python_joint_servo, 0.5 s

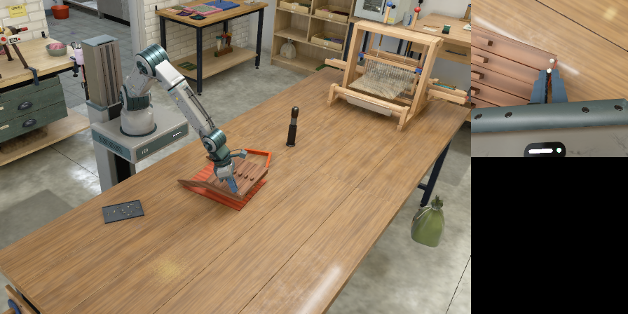R joints 27 42 27 104 -12 20 -32, 633 -22 860, 31 19 -93, 53 -85 1, 6. Torso joints 506. Base. Camera 1400 -1061 1863, -50 67 -55, 79 62 4
arm.servo_j([0.477, 0.741, 0.469, 1.822, -0.201, 0.352, -0.553])
arm.gripper.move(0.006)
torso.move(0.506)
base.move(0.000, 0.000, 0.000)

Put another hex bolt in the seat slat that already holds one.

arm.servo_j([0.472, 0.748, 0.464, 1.821, -0.203, 0.346, -0.551])
arm.gripper.move(0.000)
